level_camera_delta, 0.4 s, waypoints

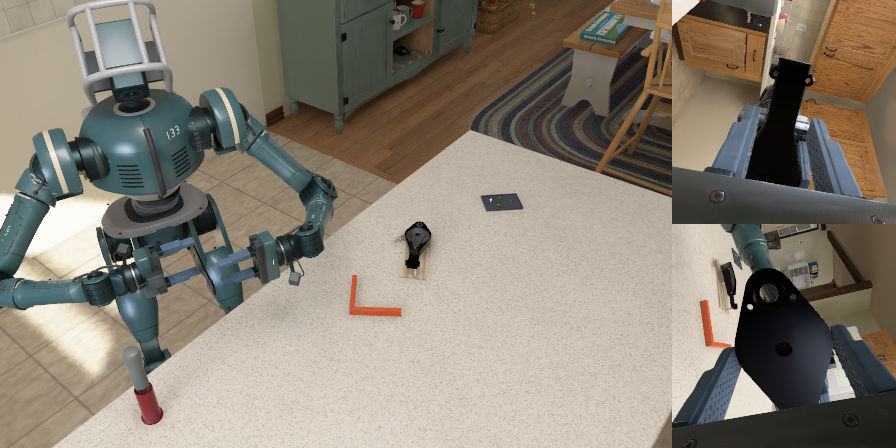R -366 949 1132, 88 0 47, 0 -100 0, 75. L -283 949 1076, -89 1 -46, -2 -100 0, 40. Base. Camera 1199, -2 61 79, 100 4 0

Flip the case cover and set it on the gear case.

R500500500500500500490 L471501484500500502499 B500500500
